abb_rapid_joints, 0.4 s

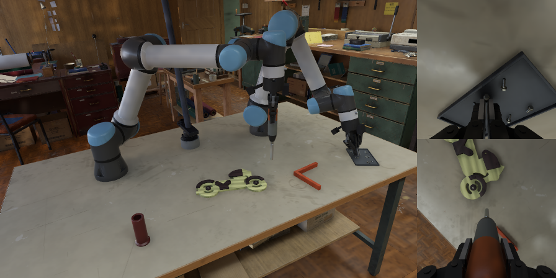R joints 44 31 60 91 91 -9, 476 171 1044, 1 0 -100, -80 60 -1, 35. L joints -43 16 137 171 79 -29, 522 605 791, 35 7 -93, -21 98 0, 2. Camera 1285 -443 1445, -83 35 -44, 42 90 -7
T_ROB_R: MoveAbsJ [44.3,30.8,59.9,91.1,90.6,-8.6], vmax, fine, tool0;
T_ROB_R: g_MoveTo 34.8;
T_ROB_L: MoveAbsJ [-42.8,15.7,137.1,171.2,78.9,-29.1], vmax, fine, tool0;
T_ROB_L: g_MoveTo 2.0;

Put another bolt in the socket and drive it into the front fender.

T_ROB_R: MoveAbsJ [44.3,30.8,59.8,90.9,90.6,-8.6], vmax, fine, tool0;
T_ROB_R: g_MoveTo 1.1;
T_ROB_L: MoveAbsJ [-41.1,9.7,134.2,159.0,80.1,-26.1], vmax, fine, tool0;
T_ROB_L: g_MoveTo 1.0;
